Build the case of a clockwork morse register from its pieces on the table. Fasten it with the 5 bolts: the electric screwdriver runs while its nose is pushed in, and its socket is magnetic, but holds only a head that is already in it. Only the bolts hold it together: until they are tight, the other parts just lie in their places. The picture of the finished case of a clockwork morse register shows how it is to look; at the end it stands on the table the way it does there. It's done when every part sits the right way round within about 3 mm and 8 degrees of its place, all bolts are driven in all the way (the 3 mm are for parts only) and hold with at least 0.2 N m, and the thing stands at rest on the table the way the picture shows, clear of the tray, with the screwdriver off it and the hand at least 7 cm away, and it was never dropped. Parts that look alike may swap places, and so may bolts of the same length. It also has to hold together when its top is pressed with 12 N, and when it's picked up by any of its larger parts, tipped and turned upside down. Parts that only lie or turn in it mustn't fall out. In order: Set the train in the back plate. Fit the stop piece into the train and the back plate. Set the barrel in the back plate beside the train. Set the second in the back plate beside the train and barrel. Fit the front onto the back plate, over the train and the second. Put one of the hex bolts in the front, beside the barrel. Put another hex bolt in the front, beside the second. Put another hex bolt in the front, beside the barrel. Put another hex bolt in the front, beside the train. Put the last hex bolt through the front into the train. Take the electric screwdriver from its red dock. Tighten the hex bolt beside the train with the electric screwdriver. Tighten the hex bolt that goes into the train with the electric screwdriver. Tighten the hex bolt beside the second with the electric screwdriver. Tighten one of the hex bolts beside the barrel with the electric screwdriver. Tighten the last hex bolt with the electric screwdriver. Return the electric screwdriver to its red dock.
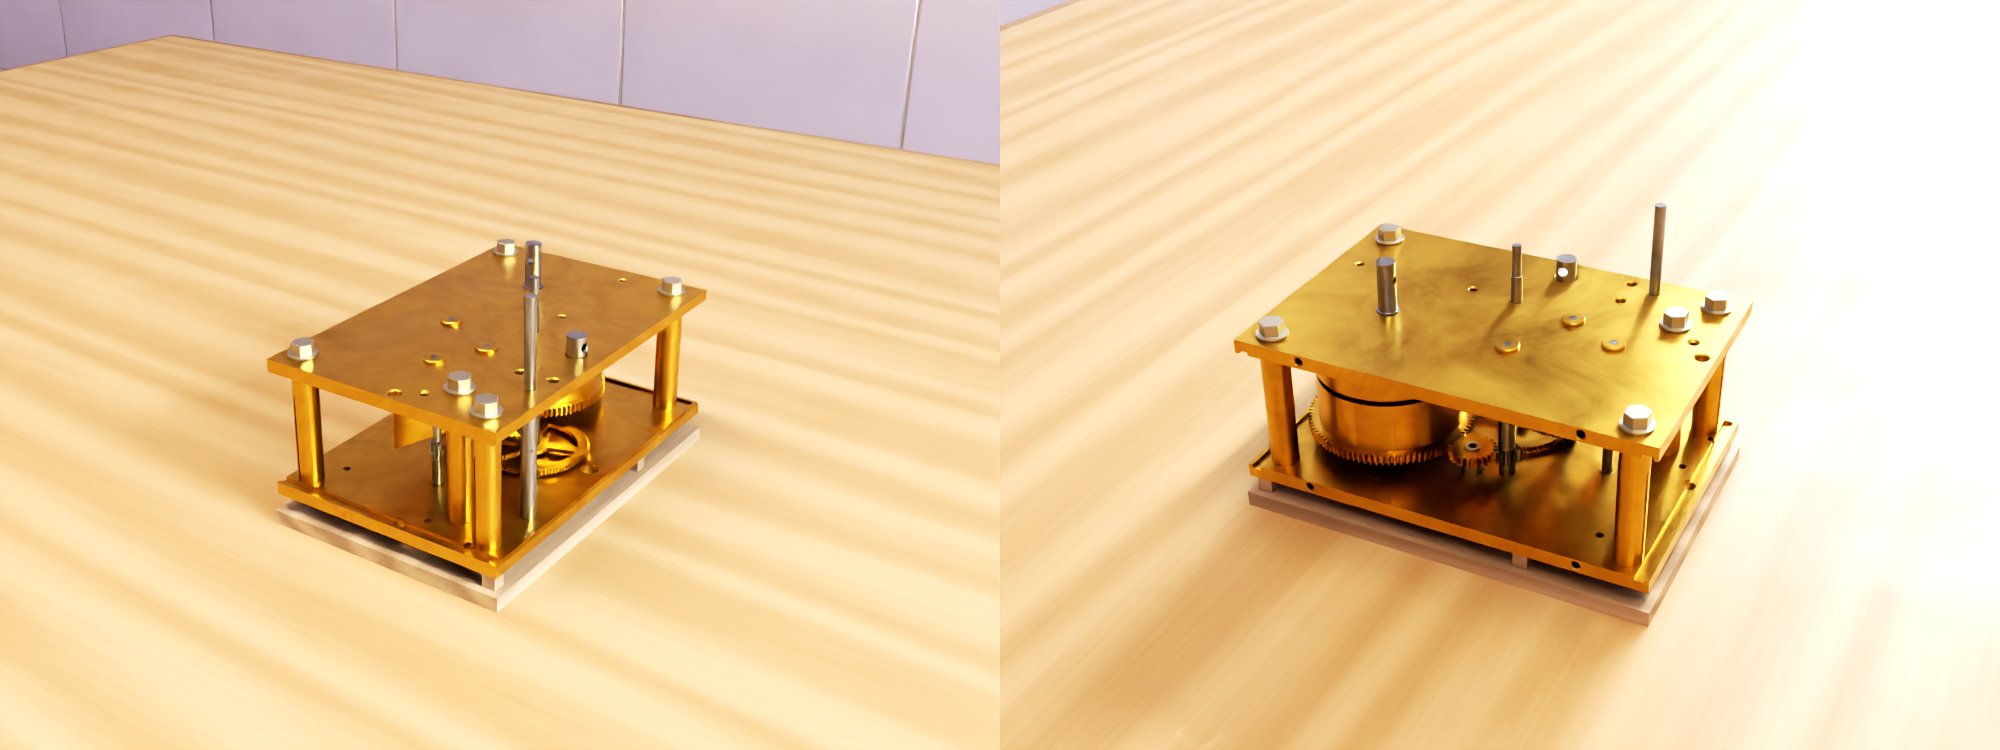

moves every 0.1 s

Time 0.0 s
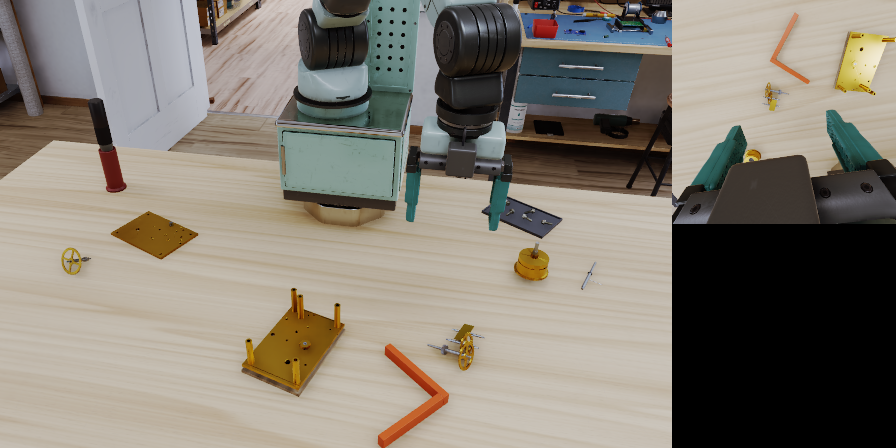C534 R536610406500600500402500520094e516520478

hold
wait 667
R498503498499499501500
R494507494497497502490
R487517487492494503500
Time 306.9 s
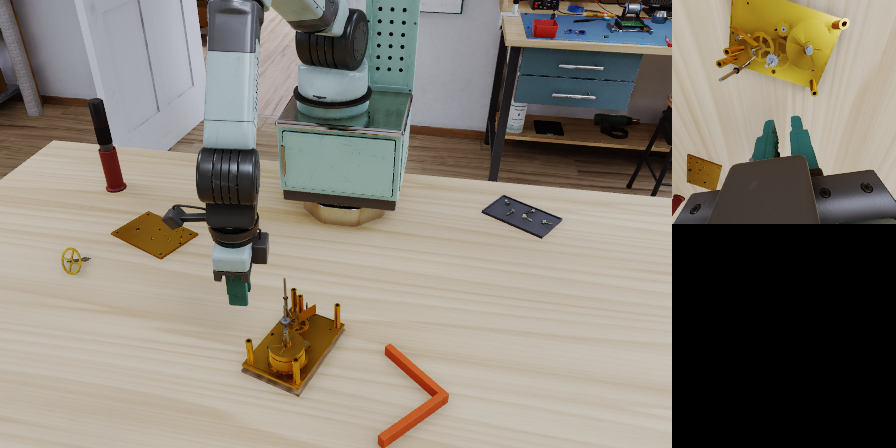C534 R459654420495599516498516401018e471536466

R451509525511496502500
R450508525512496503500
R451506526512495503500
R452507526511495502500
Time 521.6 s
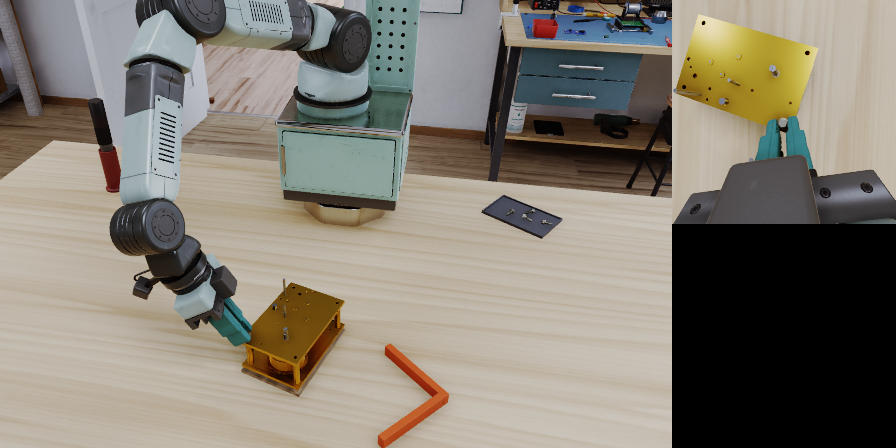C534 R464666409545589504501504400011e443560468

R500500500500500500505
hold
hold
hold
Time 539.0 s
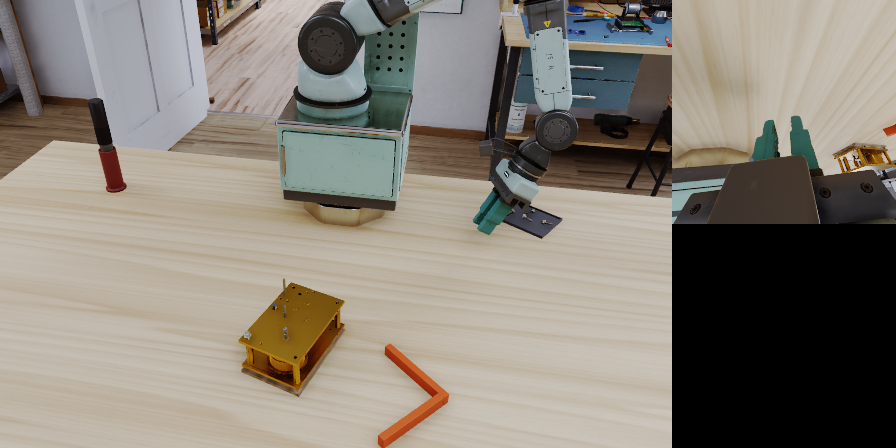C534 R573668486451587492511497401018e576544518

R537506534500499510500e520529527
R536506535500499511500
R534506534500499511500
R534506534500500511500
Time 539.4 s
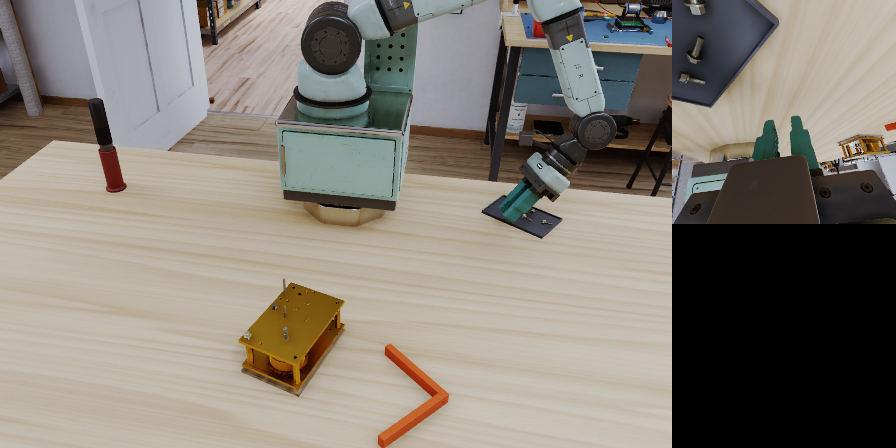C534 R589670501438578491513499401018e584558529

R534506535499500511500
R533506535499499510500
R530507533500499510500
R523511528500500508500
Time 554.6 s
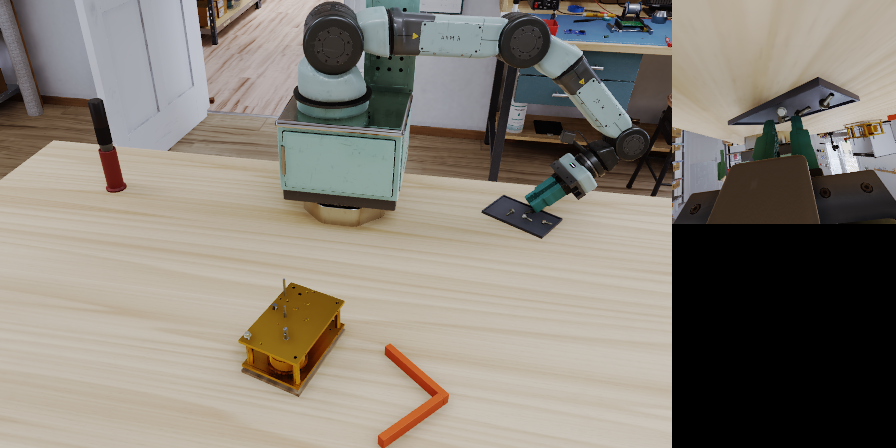C534 R608678522423562489514500401018e590591536

R501503499
R501504500
R501504500
R500504500
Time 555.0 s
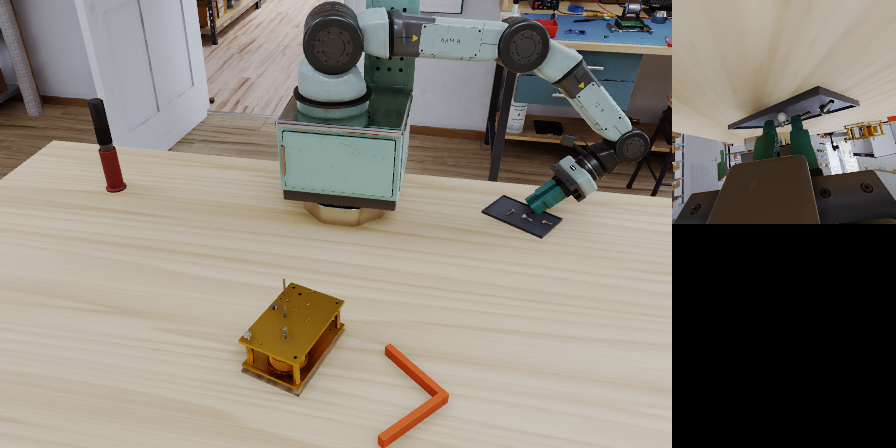C534 R608680521422562489514500401018e590593536

R500503500
R500502500
R500502500
R500502500
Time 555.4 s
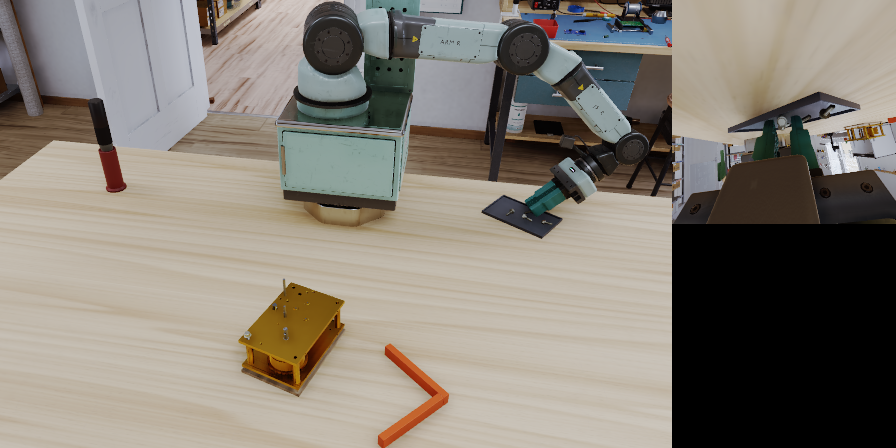C534 R608681521423562489514500401018e590594536

R501502500
R501503500
R499500500
R499500500
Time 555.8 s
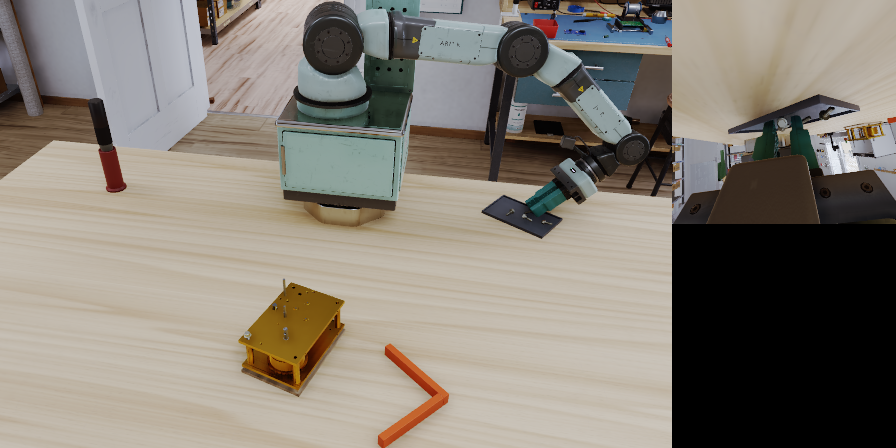C534 R608681521422562489514500401018e590595536

hold
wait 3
R500500500500500500482
hold
hold
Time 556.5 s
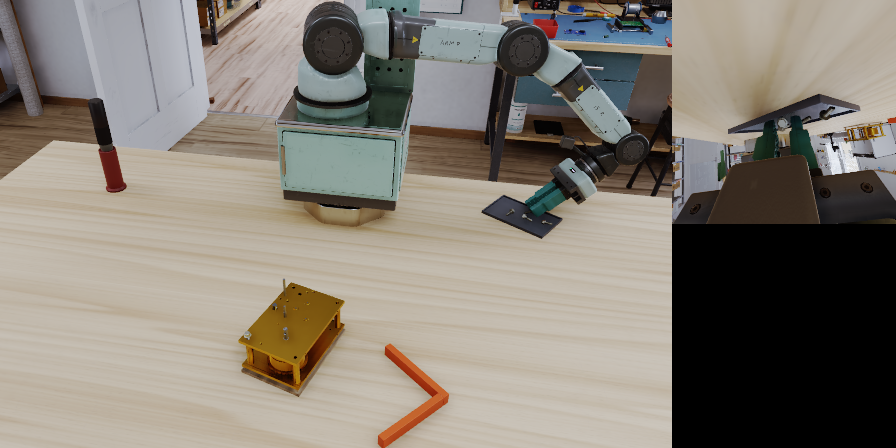C534 R608681521422562489514500401011e590595536

hold
hold
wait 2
R500497500
R500494500
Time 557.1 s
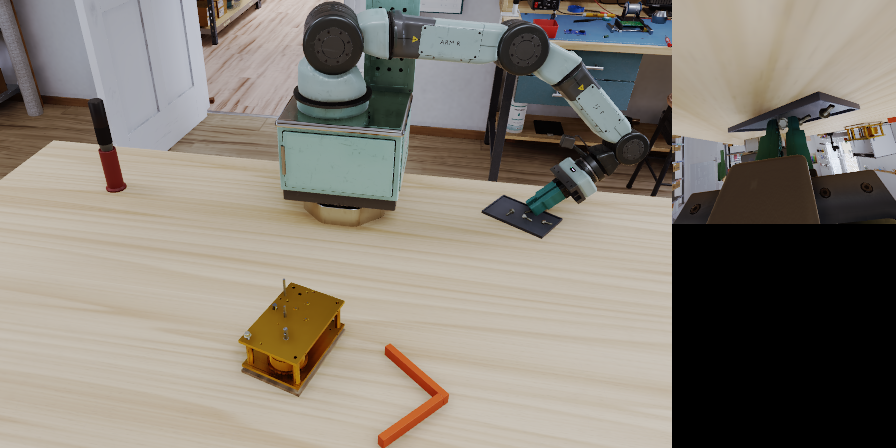C534 R608680521422562489514500401011e590594536

R500490501
R499488501
R500487500
R500489500
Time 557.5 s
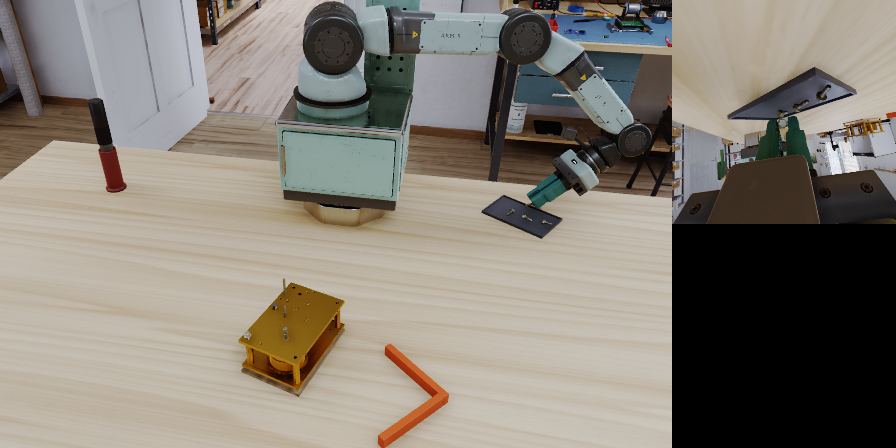C534 R608675522423562489514500401011e590589536

R500492500
hold
R500499499
hold
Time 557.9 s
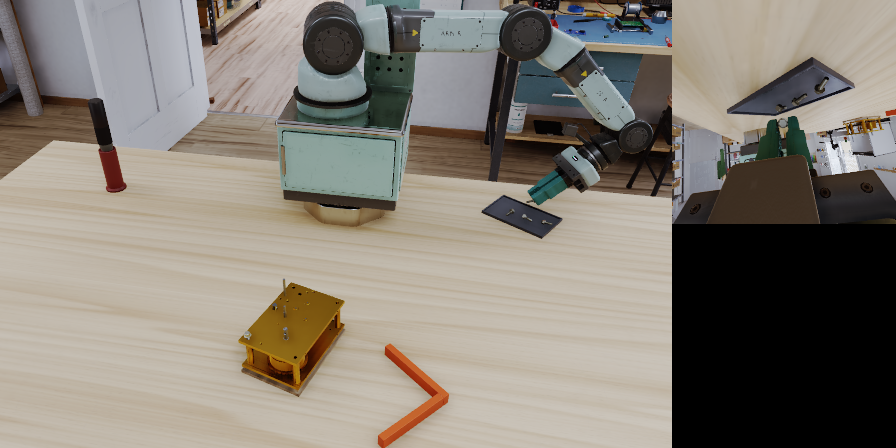C534 R608674521422562489514500401011e590587536

hold
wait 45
R499498500
R497493497498501499500
R493490492495503498500
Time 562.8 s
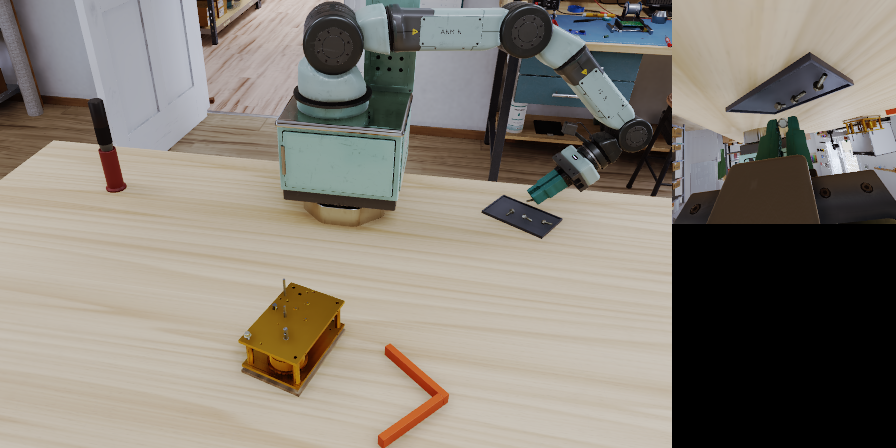C534 R607672521423563489513499401011e590585537

R484491484490508496500
R475493476485512494500
R471495471482514493500
R469495469481516493500
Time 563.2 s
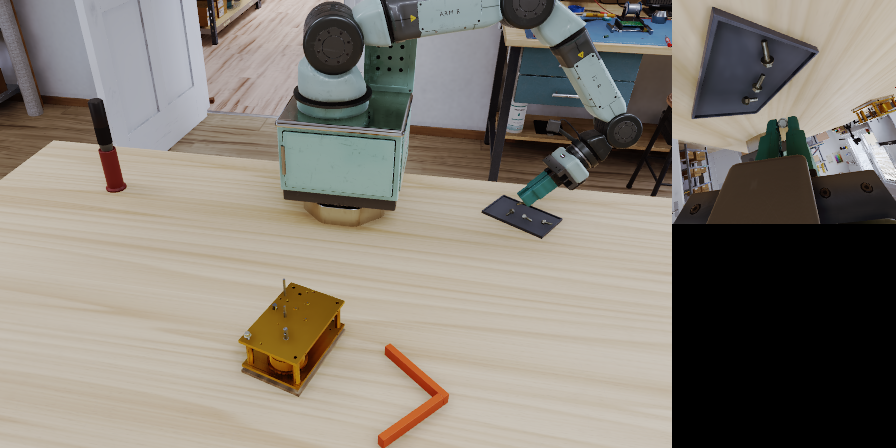C534 R598669511426566488496478402011e588571536

R466495467480517492500e493473503
R464495468480516492500
R464495468481517492500
R465495467481518492500
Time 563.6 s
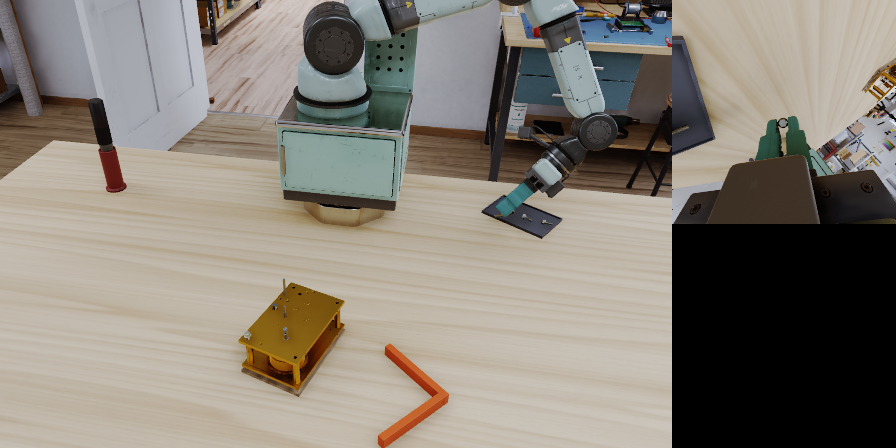C534 R582667497431571486468453418011e585560537

R466496467482518492500
R465496467482517492500
R464494467482518491500e496490497
R465494469483518491500
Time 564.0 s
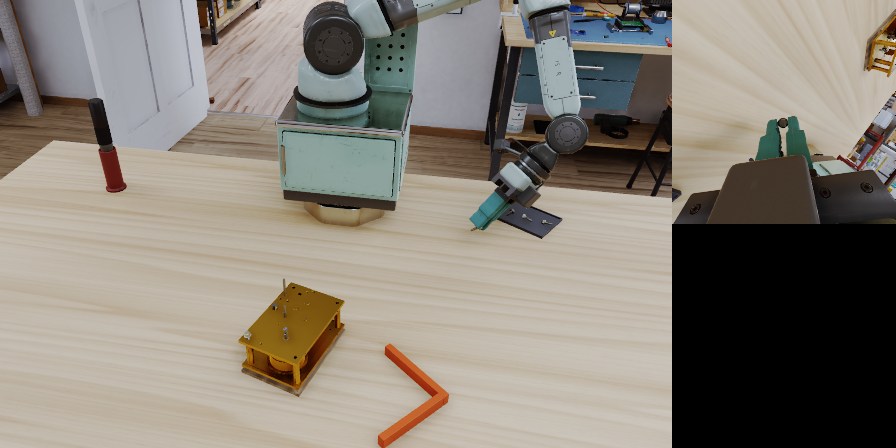C534 R566665482437576484441440446011e583554535

R464494469483518491500
R463495468484519491500
R464496468484519491500
R466497469484519491500
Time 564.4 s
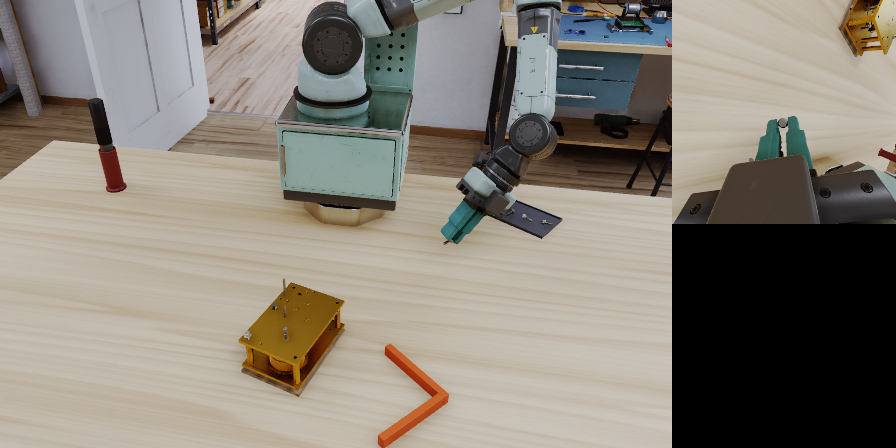C534 R550663468443580482422440481011e581551528

R465497471485520491500
R463497471485520490500
R463496471485520490500
R462495470486520491500
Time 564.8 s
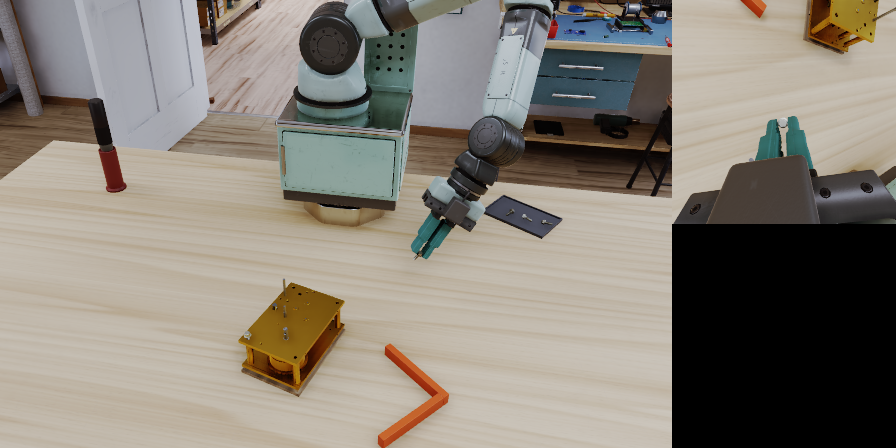C534 R534662455449584480414453520011e578549516

R462496470486521490500
R462496470486521490500
R463495471487520490500
R463495472488521490500
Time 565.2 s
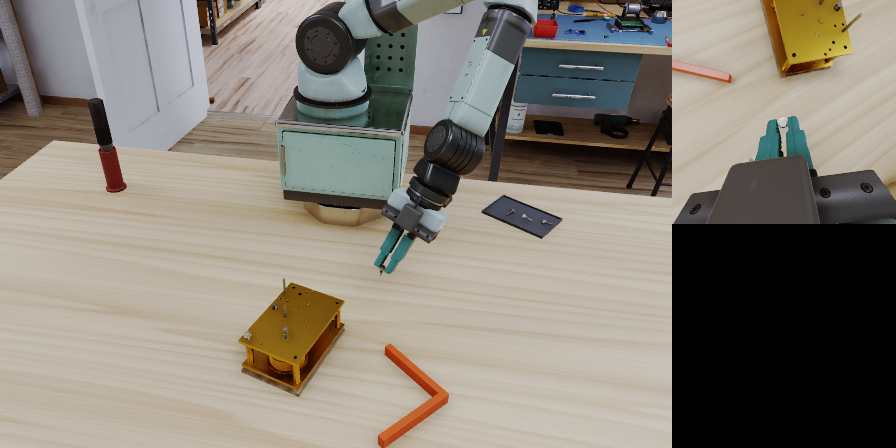C534 R517660442456587477420473554011e569544498

R463495473488521489500
R467496476489519490500
R474502481491516492500
R482509486494511495500
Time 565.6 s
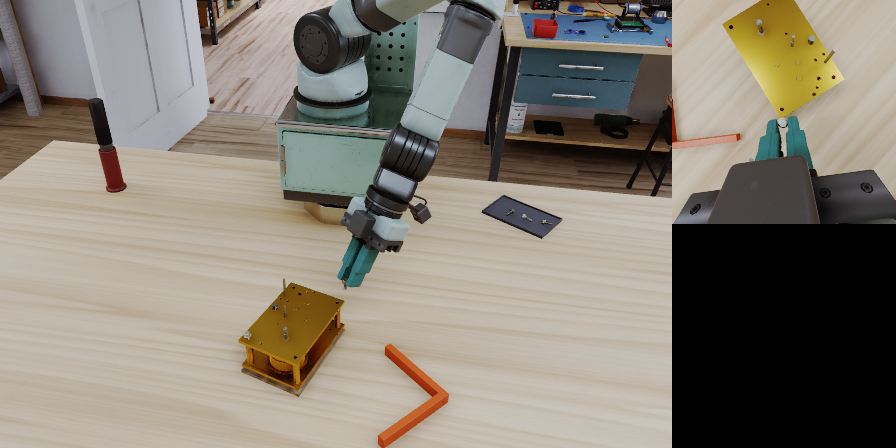C534 R503659432462589476438495578011e553539482

R491510493497505498500
R498508498499501499500
hold
hold
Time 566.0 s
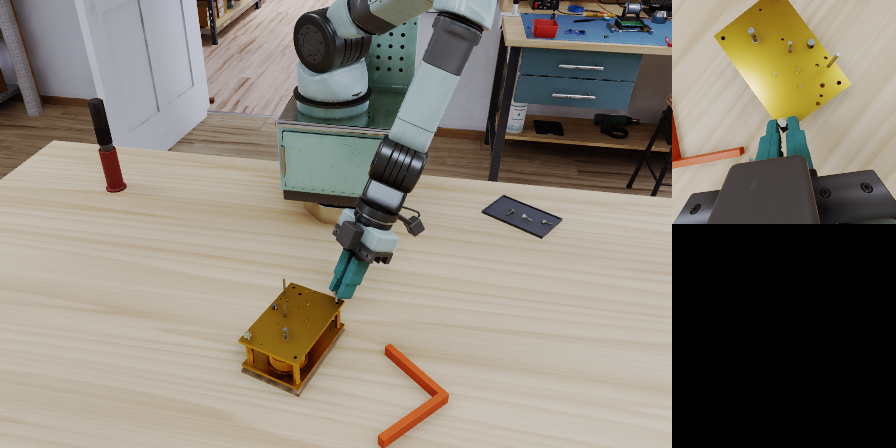C534 R501663430462589475441498581011e550541478

hold
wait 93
R500501500
R501501500
R501502500
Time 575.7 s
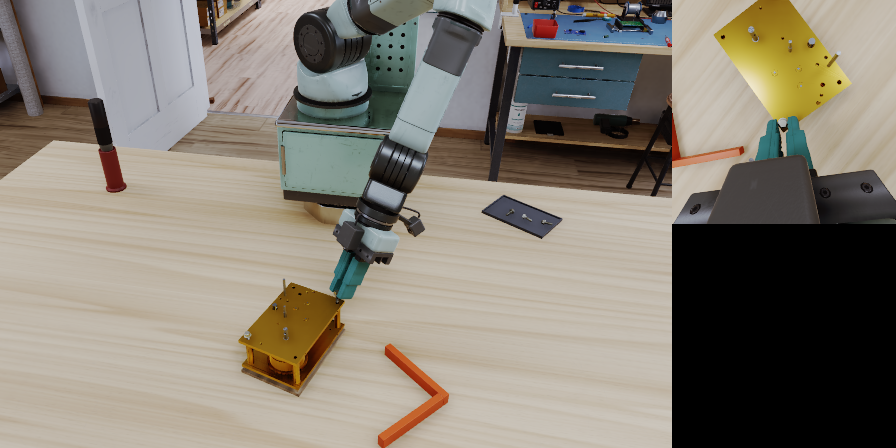C534 R501663430463589475441498581011e550541478

R501502500500500501500
R501502499
R501502499
R500503500
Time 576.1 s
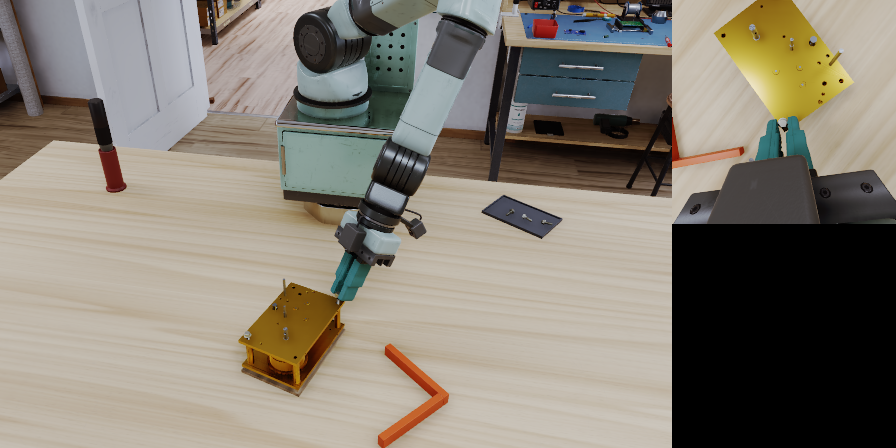C534 R501664429462589475441498581011e551542478

R500504500
R500500500
hold
hold
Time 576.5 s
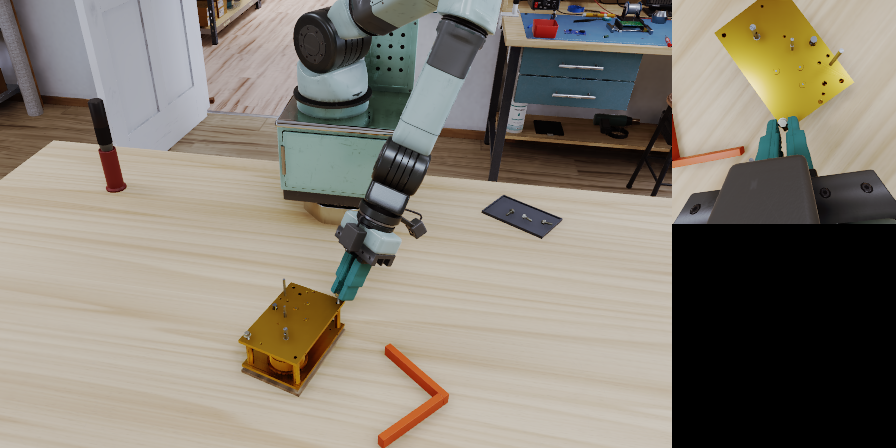C534 R501664429462589475441498581011e551542478

hold
hold
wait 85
R500500501
R500499501500500499500
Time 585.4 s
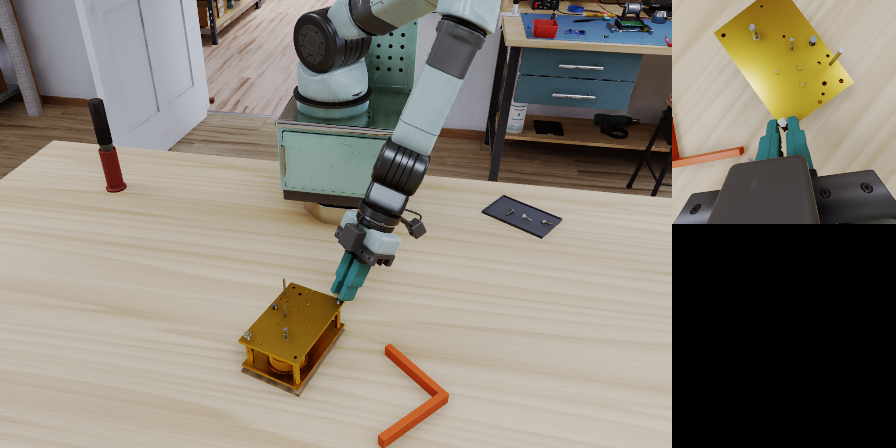C534 R501664430462589475441498581011e551542478

R500499501
R500499500500499499500
R500501500
R499502500
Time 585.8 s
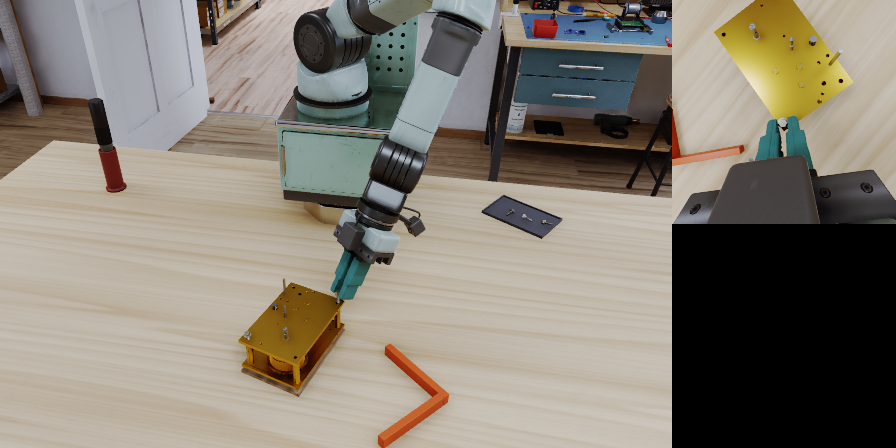C534 R501663430463589474440499580011e549541477

R499502500
R500503500
R500504500
hold
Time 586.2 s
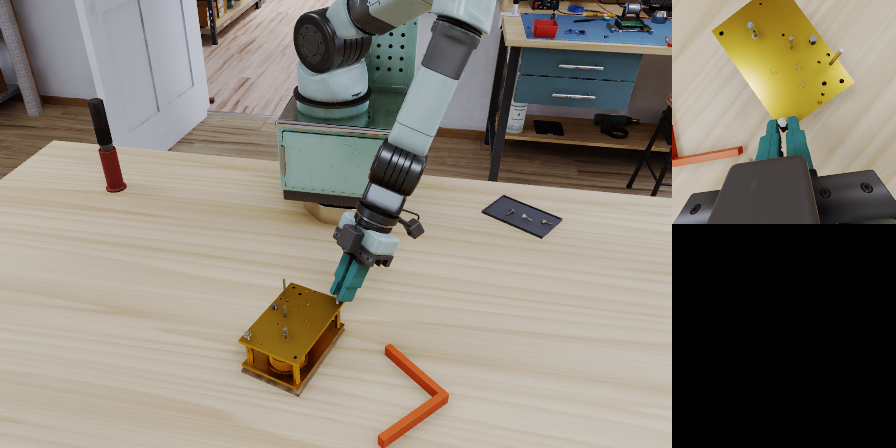C534 R501665430463589474440498580011e549542476

R500502501
R500502501
R501503501
R501503500
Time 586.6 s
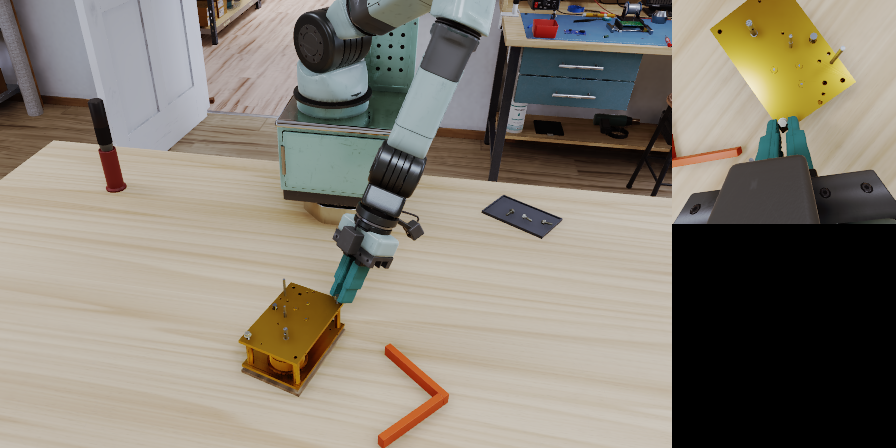C534 R501666430463589474440499580011e549542476

R500503500
hold
hold
hold
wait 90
